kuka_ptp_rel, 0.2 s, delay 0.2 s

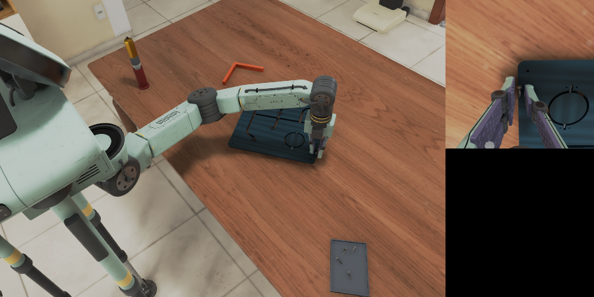R joints -20 79 72 76 -75 -104 94, 810 -171 39, -1 -1 -100, -55 84 0, 15. Torso joints 605. Base. Camera 178 -700 1014, 31 57 -76, 80 -58 -11

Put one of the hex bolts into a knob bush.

PTP_REL {A1 -0.78, A2 1.93, A3 4.06, A4 6.98, A5 5.39, A6 0.92, A7 -5.57}
GRIP(16.4)
